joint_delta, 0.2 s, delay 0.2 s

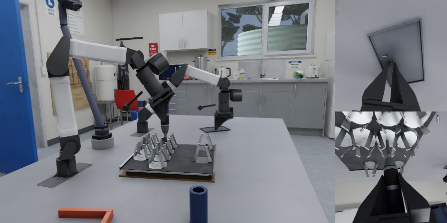R joints 42 -3 102 49 99 13, 332 -79 161, 50 24 -83, -44 90 0, 33. L joints -16 44 67 68 90 -9, 454 422 20, 1 1 -100, -13 99 1, 12. Camera 672 -941 344, -34 93 -16, 94 34 -3

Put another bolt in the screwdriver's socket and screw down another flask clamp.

R498505434547494497490 L500500500499500500501
